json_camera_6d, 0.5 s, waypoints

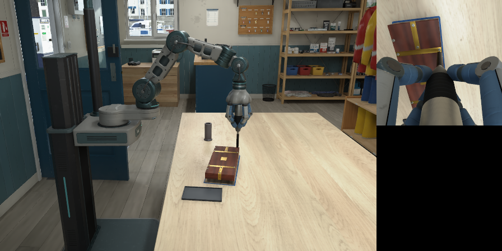R 223 -7 1456, 0 97 24, 44 22 -87, 23, tips 0 -26 155, 28 0 156, 0 16 156, -15 0 156. Base. Camera 1374, -1 -95 -30
{"arm": {"position": [0.223, -0.007, 1.456], "rotation": [0.896, -0.105, 0.431, 0.444, 0.216, -0.870], "gripper": 0.023, "thumb": [0.000, -0.026, 0.155], "index": [0.028, 0.000, 0.156], "middle": [0.000, 0.016, 0.156], "ring": [-0.015, 0.000, 0.156]}, "base": [0.000, 0.000, 0.000]}

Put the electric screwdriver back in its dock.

{"arm": {"position": [0.223, -0.017, 1.453], "rotation": [0.896, -0.104, 0.431, 0.443, 0.218, -0.869], "gripper": 0.008, "thumb": [-0.001, 0.000, 0.141], "index": [-0.010, -0.007, 0.133], "middle": [-0.005, -0.016, 0.133], "ring": [0.023, -0.008, 0.125]}, "base": [0.000, 0.000, 0.000]}
